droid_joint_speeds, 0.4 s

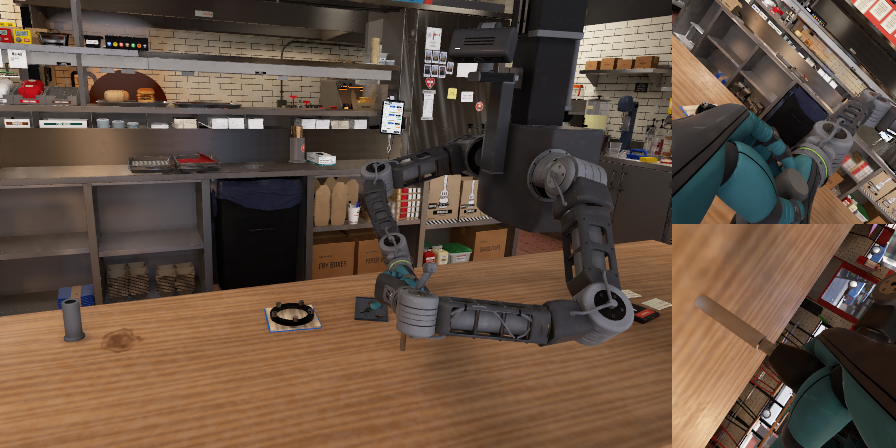R joints 76 6 -108 88 7 -3 -24, 452 273 141, 67 70 -24, -74 62 -26, 96, tips 15 -12 123, 21 106 124, 4 106 125, -13 107 122. L joints 16 46 -14 90 127 -88 -2, 422 232 208, -68 -70 -22, -72 70 1, 28, tips 15 -23 125, 25 -66 125, 6 -66 126, -10 -43 56. Torso joints 325. Base. Camera 814 1203 623, -22 -94 -27, -98 21 3

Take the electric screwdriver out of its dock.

[0.01, -0.04, 0.00, -0.05, 0.01, 0.02, 0.01, 0.00, 0.000, 0.000, 0.000, 0.000, 0.000, 0.000, 0.000, 0.000, 0.000, 0.000, 0.000, 0.000, 0.00, 0.00, 0.00, 0.00, 0.00, 0.00, 0.00, 0.86, 0.000, 0.000, 0.000, 0.000, 0.000, 0.000, 0.000, 0.000, 0.000, 0.000, 0.000, 0.000, 0.000, 0.000, 0.000, 0.000]
